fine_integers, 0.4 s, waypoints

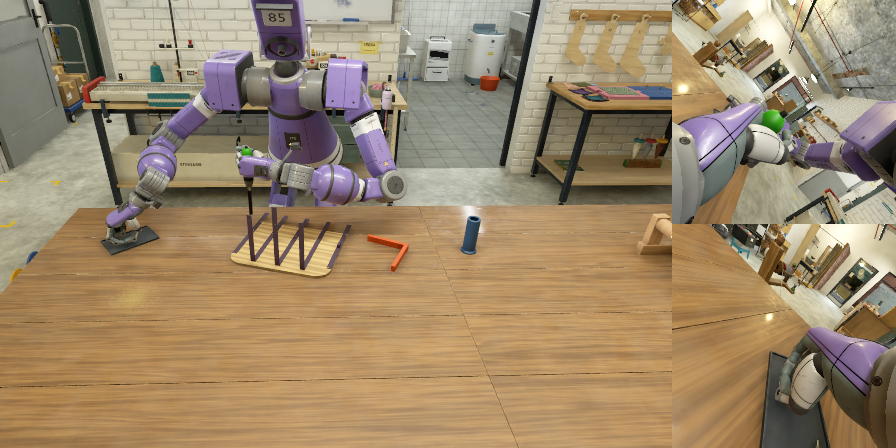R 428 -435 768, 6 -7 -100, 58 -81 9, 0, tips 18 38 106, 19 51 108, 7 44 64, -11 42 57. L 216 -114 1014, -76 -65 3, -65 75 -5, 0, tips 35 -65 102, 20 -39 66, 6 -38 66, -10 -35 60. Base. Camera 1486 408 1547, -85 -15 -50, -18 98 2
42833,-43474,76752,29062,9428,497,0,1758,3809,10603,1920,5081,10792,676,4444,6384,-1065,4236,5653,21635,-11427,101417,5069,-14834,6073,0,3483,-6458,10243,2023,-3876,6614,584,-3801,6602,-983,-3533,5993,0,0,0

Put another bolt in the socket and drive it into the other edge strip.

42830,-43495,77348,29061,9431,493,52,1831,4154,10449,2005,4654,10531,675,4446,6375,-1070,4239,5644,21629,-11412,101443,5073,-14885,6059,0,3433,-6572,10166,2098,-4594,5638,510,-4593,5987,-1060,-4435,5391,-12,23,0
